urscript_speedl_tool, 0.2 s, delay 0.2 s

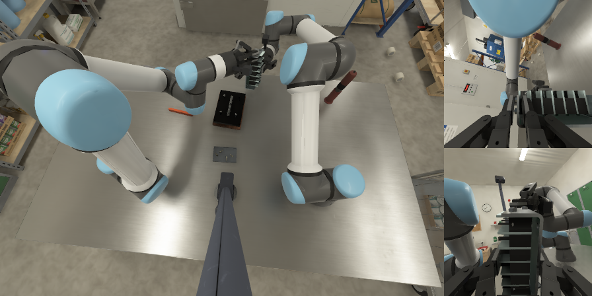R 146 581 588, -40 -37 -84, -92 18 36, 48. L 112 498 554, 80 23 55, 1 92 -40, 14. Camera 838, 0 93 36, 100 0 0

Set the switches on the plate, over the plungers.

speedl(in_tool([0.000, 0.000, 0.000, 0.00, 0.00, 0.00]), a=5) # right
rq_move(139) # right
speedl(in_tool([0.003, -0.001, 0.001, 0.00, 0.00, 0.00]), a=5) # left
rq_move(255) # left
